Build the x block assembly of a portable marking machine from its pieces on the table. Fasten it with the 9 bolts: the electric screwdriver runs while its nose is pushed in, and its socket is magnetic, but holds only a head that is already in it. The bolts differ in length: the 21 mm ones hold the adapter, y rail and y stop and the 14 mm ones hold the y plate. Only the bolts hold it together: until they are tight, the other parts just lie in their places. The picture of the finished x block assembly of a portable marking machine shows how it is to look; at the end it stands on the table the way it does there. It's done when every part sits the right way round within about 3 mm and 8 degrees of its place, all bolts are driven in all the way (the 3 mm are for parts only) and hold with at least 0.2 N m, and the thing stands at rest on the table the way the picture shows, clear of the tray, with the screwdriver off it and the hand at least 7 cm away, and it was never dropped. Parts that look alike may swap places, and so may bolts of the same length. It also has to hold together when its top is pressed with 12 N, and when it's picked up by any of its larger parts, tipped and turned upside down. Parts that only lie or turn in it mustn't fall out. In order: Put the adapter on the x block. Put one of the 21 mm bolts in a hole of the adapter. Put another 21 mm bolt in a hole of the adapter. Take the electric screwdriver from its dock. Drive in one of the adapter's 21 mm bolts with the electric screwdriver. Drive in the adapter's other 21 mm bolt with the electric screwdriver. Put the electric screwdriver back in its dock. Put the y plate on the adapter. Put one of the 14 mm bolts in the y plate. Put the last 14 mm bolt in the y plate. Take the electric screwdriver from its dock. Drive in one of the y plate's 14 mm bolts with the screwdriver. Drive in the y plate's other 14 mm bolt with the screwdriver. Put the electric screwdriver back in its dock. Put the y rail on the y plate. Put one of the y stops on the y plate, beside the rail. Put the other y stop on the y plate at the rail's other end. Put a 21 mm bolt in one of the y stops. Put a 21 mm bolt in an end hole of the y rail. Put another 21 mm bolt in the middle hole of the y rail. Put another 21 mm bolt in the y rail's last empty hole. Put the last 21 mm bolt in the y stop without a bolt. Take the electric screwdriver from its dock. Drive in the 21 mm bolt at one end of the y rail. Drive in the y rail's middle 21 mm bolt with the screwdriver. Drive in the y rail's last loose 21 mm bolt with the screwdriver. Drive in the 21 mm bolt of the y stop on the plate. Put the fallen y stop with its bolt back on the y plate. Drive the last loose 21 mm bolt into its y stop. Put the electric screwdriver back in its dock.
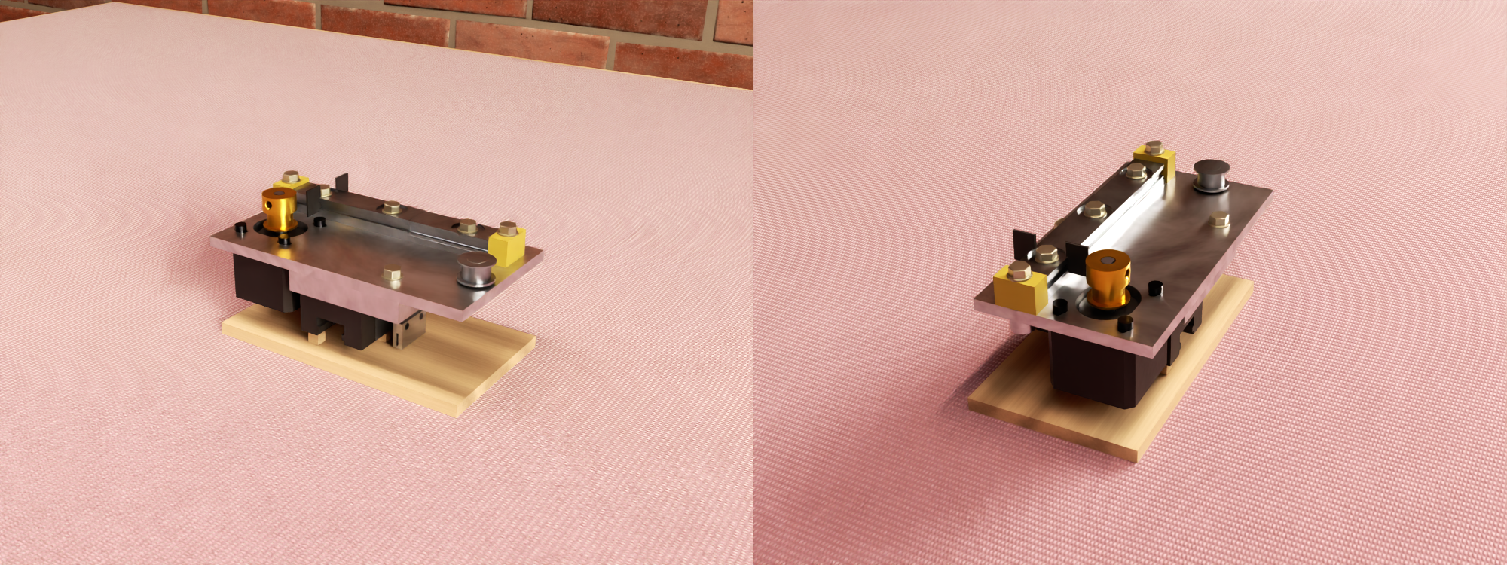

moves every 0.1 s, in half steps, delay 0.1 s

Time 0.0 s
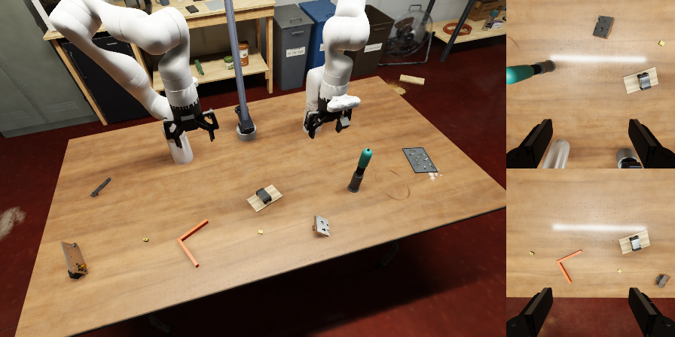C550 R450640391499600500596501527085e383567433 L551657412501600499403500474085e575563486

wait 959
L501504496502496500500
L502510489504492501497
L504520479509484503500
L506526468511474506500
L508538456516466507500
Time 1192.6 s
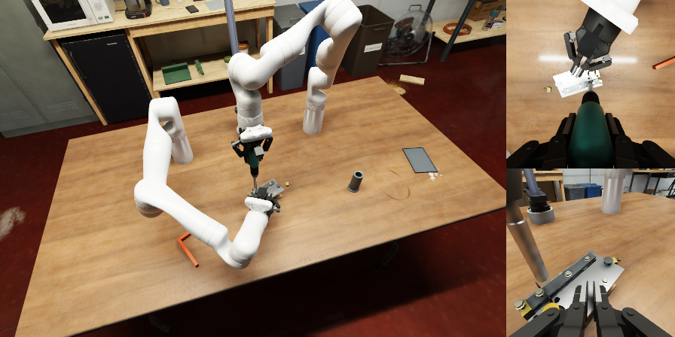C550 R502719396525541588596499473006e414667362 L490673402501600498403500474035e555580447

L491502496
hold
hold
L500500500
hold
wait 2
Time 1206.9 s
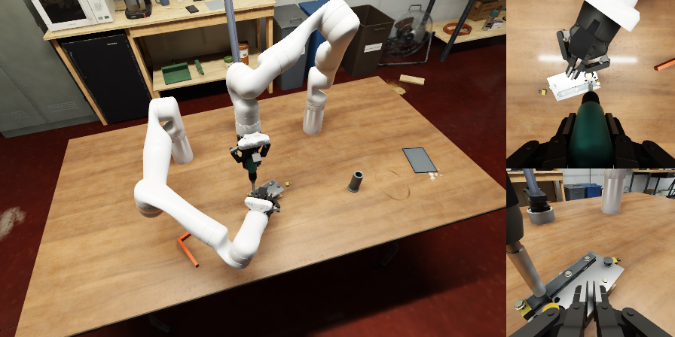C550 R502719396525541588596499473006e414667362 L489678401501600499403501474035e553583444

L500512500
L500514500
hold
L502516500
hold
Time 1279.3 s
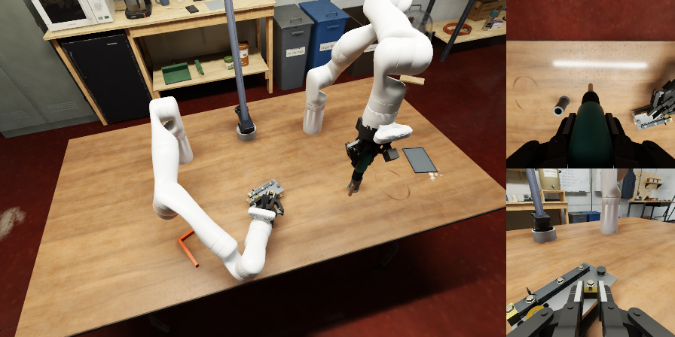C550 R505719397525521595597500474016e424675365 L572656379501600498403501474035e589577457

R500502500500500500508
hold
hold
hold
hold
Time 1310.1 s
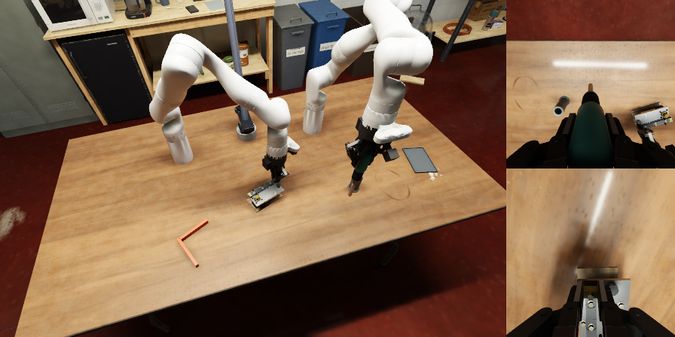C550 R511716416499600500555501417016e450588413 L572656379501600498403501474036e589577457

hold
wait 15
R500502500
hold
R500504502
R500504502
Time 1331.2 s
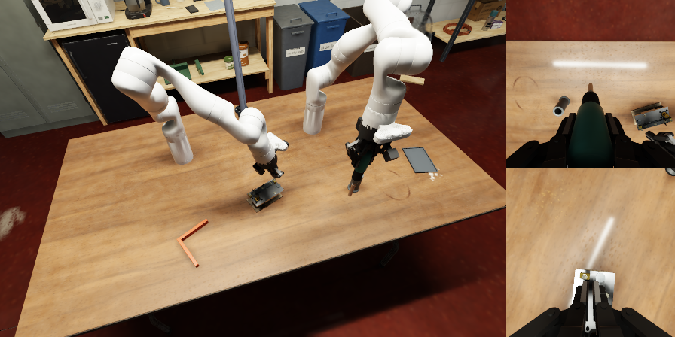C550 R509705411527593524565501424005e424587398 L572656379501600498403501474036e589577457

R490508467537490459500
R491510463541494454500
R489516463541498454500
R488520470539500456500
R491526473536500463500
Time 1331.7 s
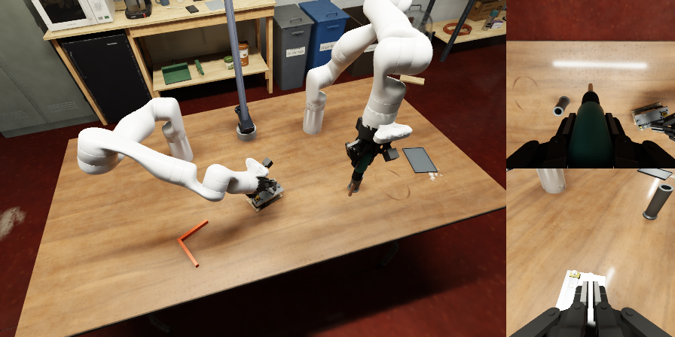C550 R506708402555565553570499429005e392624371 L572656379501600498403501474035e589577457

R494528477528500473500
R497530484519500480500
R500528490512500488500
R499526496
R500520498
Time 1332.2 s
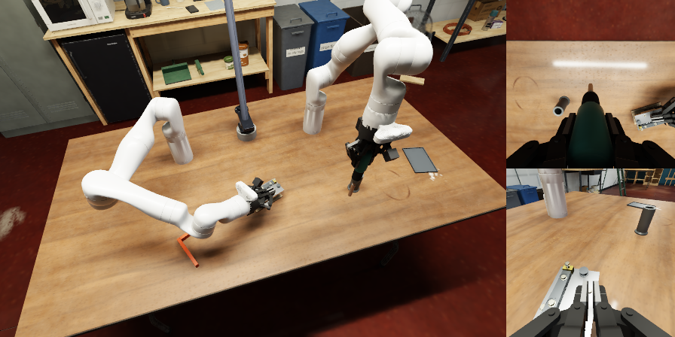C550 R505715397565541563570499428005e379659365 L572656379501600498403501474035e589577457

R500514500
R500508502
R502502502
hold
hold
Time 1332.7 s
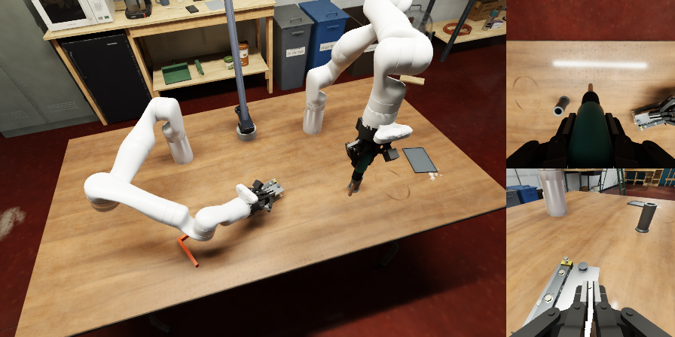C550 R505718398565542563570500429005e380661365 L572656379501600498403501474035e589577457

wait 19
R498502498
R498506498
R498510498
R498510500
R500508500
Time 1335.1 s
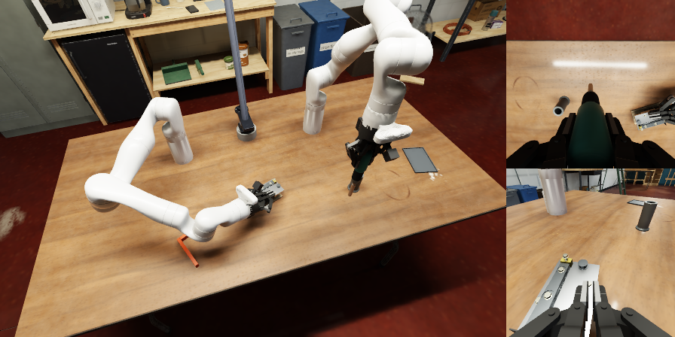C550 R505719397565542563570500428005e380662365 L572656379501600498403501474035e589577457

R500508500
R500510500
hold
hold
hold
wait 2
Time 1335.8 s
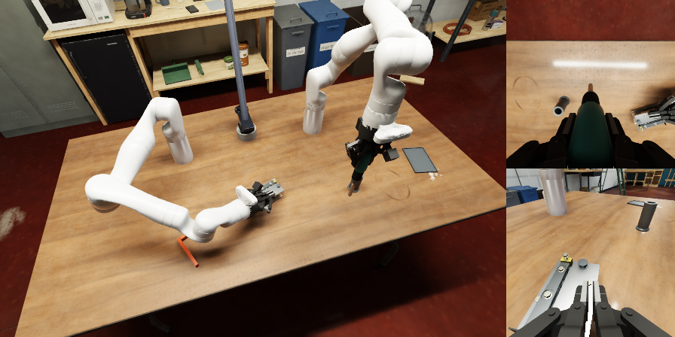C550 R505719397565541564570500429005e379663365 L572656379501600498403501474035e589577457

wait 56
L496496503
L491494506
L480492514
L465488522
L451486531
L438482540
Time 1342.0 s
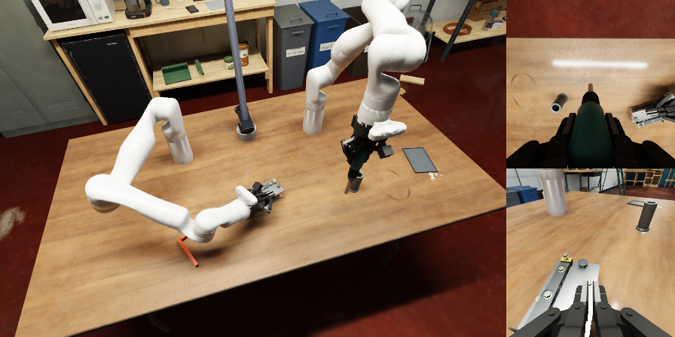C550 R505719397565541564570500429005e379663365 L568655382501600498403500474035e587575459

L429484543
L420488543
L418496543
L421498545
L421504547
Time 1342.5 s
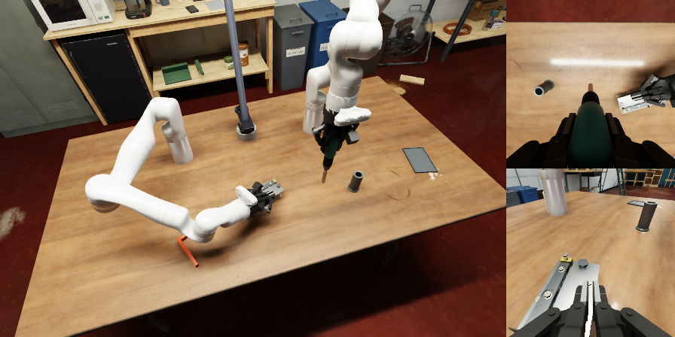C550 R505719397565541564570500429005e379663365 L549652393501600498403501474035e580570466

L421510545
L423518544
L425520546
L427524546
L429528543
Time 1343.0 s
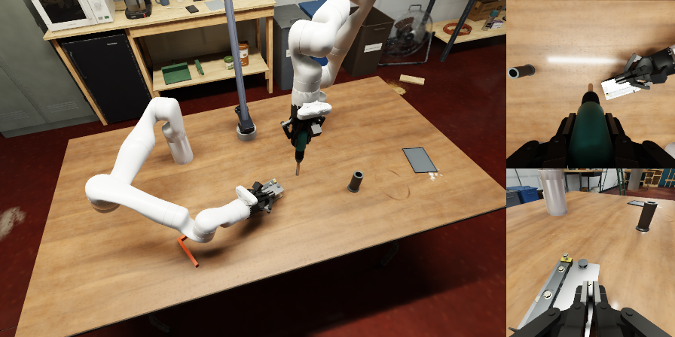C550 R505719397565541564570500429005e379663365 L528656404501600498403501474035e573568469

L434532540
L445536534
L460536527
L475536519
L486532511
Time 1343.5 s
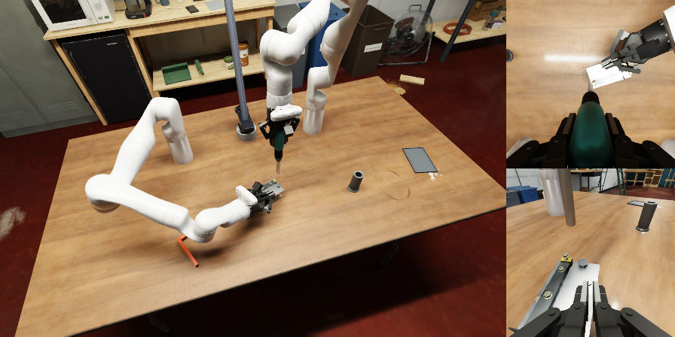C550 R505719397565541564570500429005e379663365 L512665414502600498403501474035e567568468

L494528503
L498520500
L500512502
L500506502
hold
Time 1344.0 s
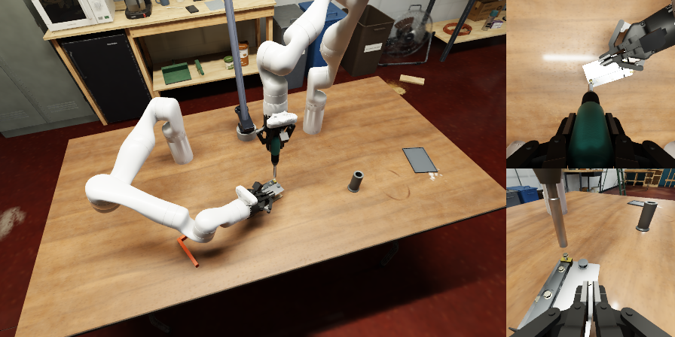C550 R505719397565541564570500429005e379663365 L510672416501600498403501474035e566569466

hold
hold
hold
hold
hold
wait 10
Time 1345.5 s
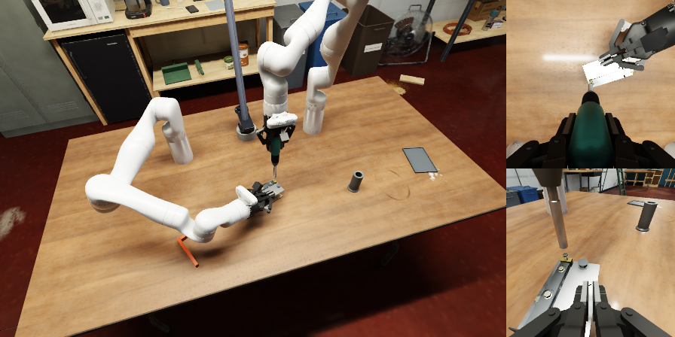C550 R505719397565541564570500429005e379663365 L510673416501600498403501474035e566568466

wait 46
L500500498
L499504496
L499508496
L500510498
L500510498
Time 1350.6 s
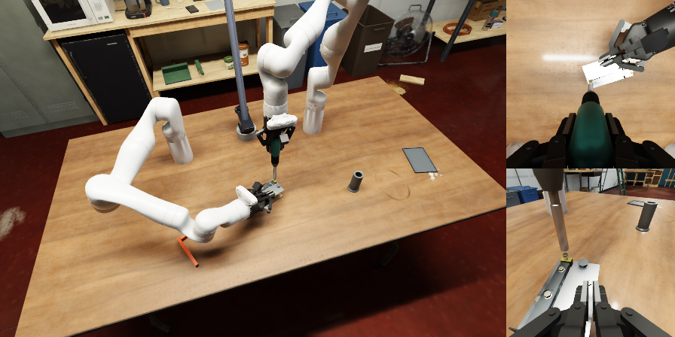C550 R505719397565541564570500429005e380663365 L510674415501600498403501474035e566569465

L500508498
L498504500
hold
hold
hold
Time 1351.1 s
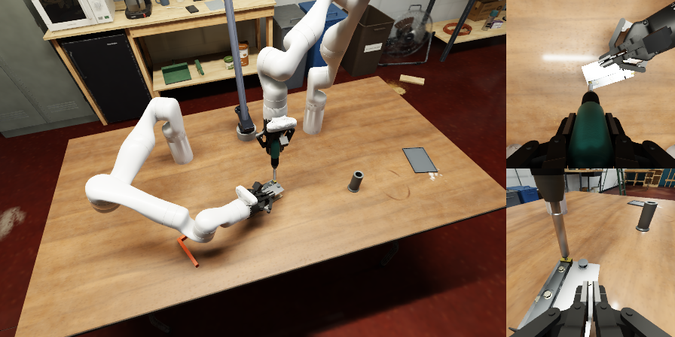C550 R505719397565541564570500429005e380663365 L510676415501600498403501474035e566569465

hold
hold
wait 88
L500496500
L500492498
hold
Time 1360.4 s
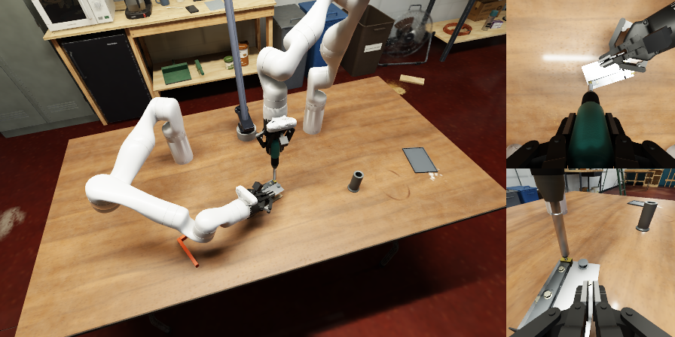C550 R505719397565541564570500429005e380663365 L510676415501600498403501474035e566569465

L500496500
L498502502
L498504500
L500504500
hold
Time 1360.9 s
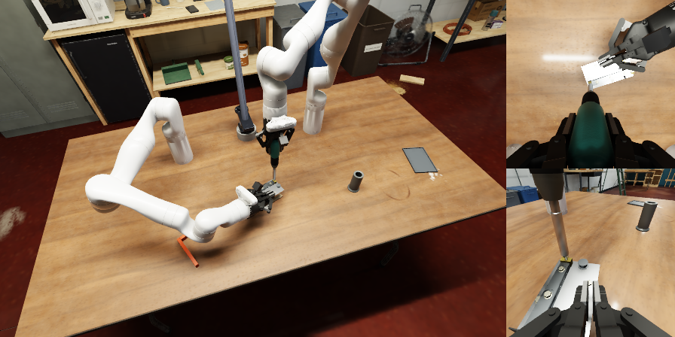C550 R505719397565541564570500429005e380663365 L510675415501600498403501474035e566569465

hold
hold
L500500500
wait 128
L500498500
L500496500
L500492500
hold
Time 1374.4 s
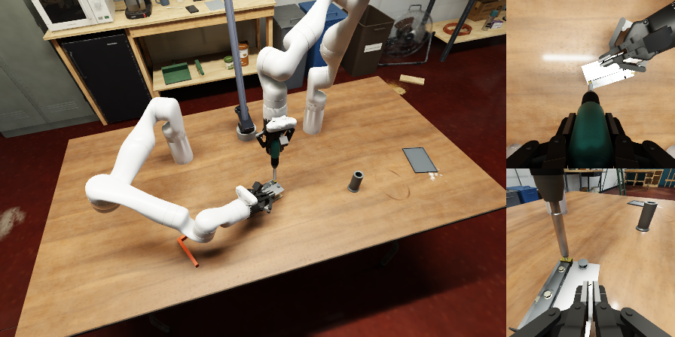C550 R505719397565541564570500429005e380663365 L510675415501600498403501474035e566569465

L500492500
hold
L502496500
hold
L502498502
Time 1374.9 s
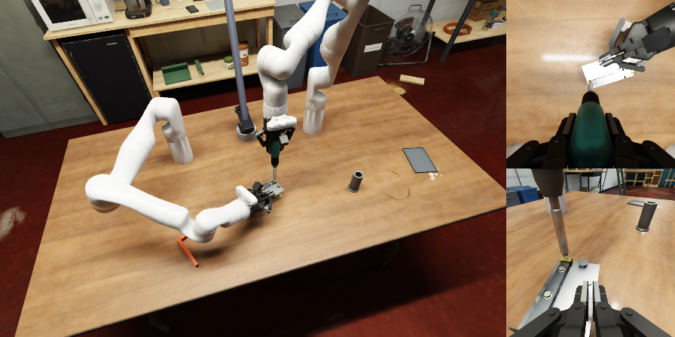C550 R505719397565541564570500429005e380663365 L510675415501600498403501474035e566569465

hold
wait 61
L500500500
L500502500
hold
L502502498
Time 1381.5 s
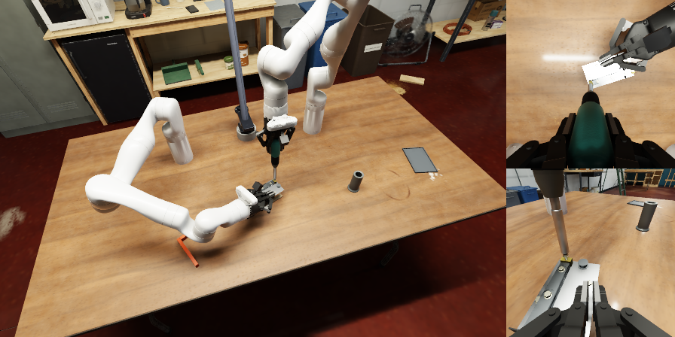C550 R505719397565541564570500429005e380663365 L510675415501600498403501474035e566569465

L502502498
L502502500
L500500502
hold
hold
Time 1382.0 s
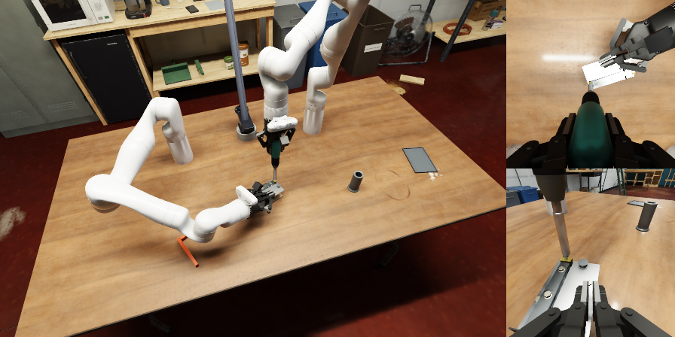C550 R505719397565541564570500429005e380663365 L510676415501600498403500474035e566569465

L500500500
hold
hold
hold
hold
hold
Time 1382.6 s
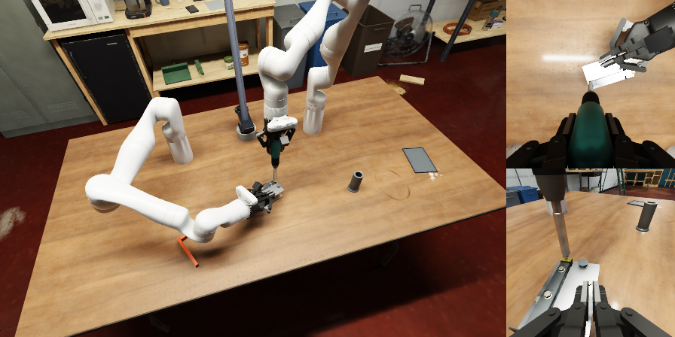C550 R505719397565541564570500429005e380663365 L510676415501600498403500474035e566569465

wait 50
L500498500
L500496500
L500494500
hold
L498494498
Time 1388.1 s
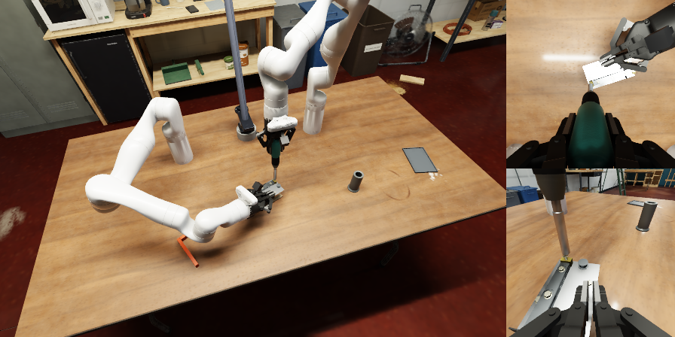C550 R505719397565541564570500429005e380663365 L510675415501600499403501474035e566569465

L496496499
hold
L498502500
hold
L500502500
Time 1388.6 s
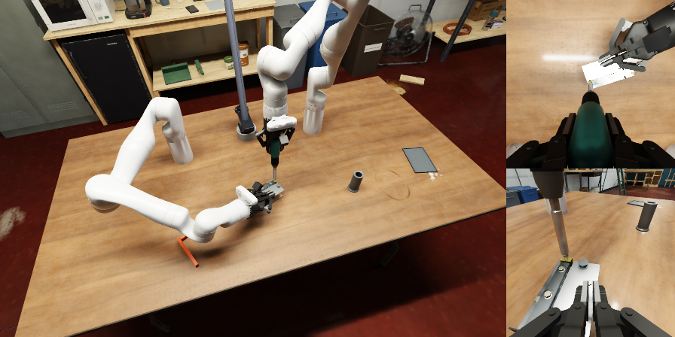C550 R505719397565541564570500429005e380663365 L510675415501600498403501474035e566569465

L500502500
hold
hold
hold
hold
